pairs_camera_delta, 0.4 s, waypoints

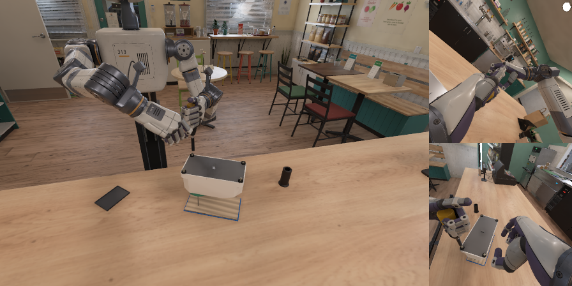R -115 -18 620, 9 55 83, 96 17 -22, 17, tips 17 24 107, 17 70 108, 7 43 74, -10 40 66, -22 39 59. L -132 -102 690, -88 26 -40, -47 -52 71, 0, tips 67 -95 80, 22 -50 79, 5 -47 79, -12 -46 78, -29 -51 79. Base. Camera 687, 2 -84 -55

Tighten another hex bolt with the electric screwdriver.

R: position x=+1 y=+0 z=+0 grip=+1 thumb thumb_x=+0 thumb_y=+0 thumb_z=+0 index index_x=+0 index_y=+0 index_z=+0 middle middle_x=+0 middle_y=+0 middle_z=+0 little little_x=+0 little_y=+0 little_z=+0 | L: position x=-5 y=+6 z=+4 rotation rx=+0.1 ry=-0.1 rz=-0.3 thumb thumb_x=-3 thumb_y=-1 thumb_z=+0 index index_x=+0 index_y=-1 index_z=-2 middle middle_x=+0 middle_y=+0 middle_z=-4 ring ring_x=+0 ring_y=+0 ring_z=-2 little little_x=+0 little_y=+0 little_z=-1 | base forward=+0 left=+1 turn_left=+0.0
